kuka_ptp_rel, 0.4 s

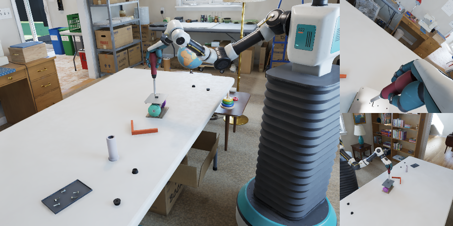R joints 37 40 88 6 -96 47, 515 -566 287, 8 -4 -100, 50 -86 7, 23, tips 15 31 124, 23 68 125, 6 69 125, -10 43 56, -22 42 51. Torso joints 357. Base. Camera 1283 646 682, -52 -74 -43, -80 59 -4

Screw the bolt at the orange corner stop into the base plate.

PTP_REL {A1 -1.75, A2 -0.12, A3 -0.13, A4 -0.01, A5 1.58, A6 0.97}
GRIP(7.5)
